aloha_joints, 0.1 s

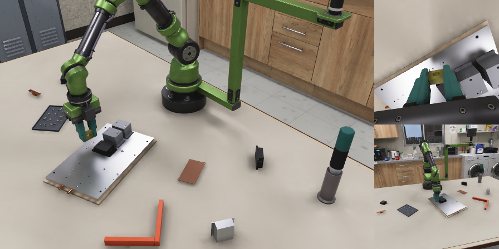R joints 15 29 20 106 -28 55 -93, 410 12 61, 0 0 -100, -100 -3 0, 26. Camera 781 890 757, -54 -60 -59, -74 67 0
[0.254, 0.514, 0.352, 1.858, -0.485, 0.952, -1.630, 0.28]

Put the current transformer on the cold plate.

[0.281, 0.527, 0.387, 1.854, -0.511, 0.957, -1.774, 0.00]
